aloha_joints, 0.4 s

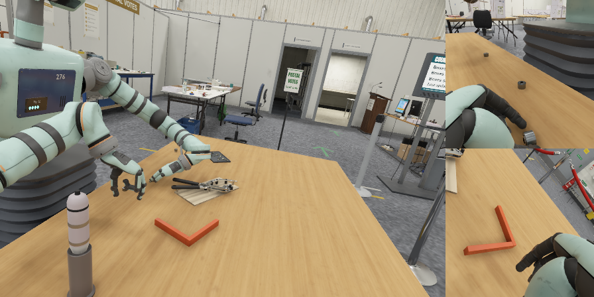R joints 51 48 -45 132 72 -115 102, 443 -118 123, -1 0 -100, 98 18 -1, 29, tips 13 11 105, 12 68 106, 5 36 62. L joints 47 45 -47 79 153 -123 -7, 365 197 14, -70 11 -71, 17 99 0, 14, tips 13 -21 105, 13 -58 105, 6 -37 61. Torso joints 205. Base. Camera 746 -626 449, -16 94 -30, 97 21 14
[0.817, 0.793, -0.822, 1.378, 2.677, -2.143, -0.128, 0.17, 0.013, -0.021, 0.105, 0.013, -0.058, 0.105, 0.006, -0.037, 0.061, 0.893, 0.842, -0.780, 2.309, 1.263, -2.011, 1.782, 0.36, 0.013, 0.011, 0.105, 0.012, 0.068, 0.106, 0.005, 0.036, 0.062, 0.205, 0.000, 0.000, 0.000]

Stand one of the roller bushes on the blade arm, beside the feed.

[0.713, 0.832, -0.687, 1.568, 2.484, -2.030, -0.208, 0.17, 0.013, -0.021, 0.105, 0.012, -0.058, 0.105, 0.006, -0.037, 0.062, 0.893, 0.842, -0.780, 2.310, 1.264, -2.012, 1.783, 0.36, 0.013, 0.011, 0.105, 0.012, 0.068, 0.106, 0.005, 0.037, 0.062, 0.205, 0.000, 0.000, 0.000]
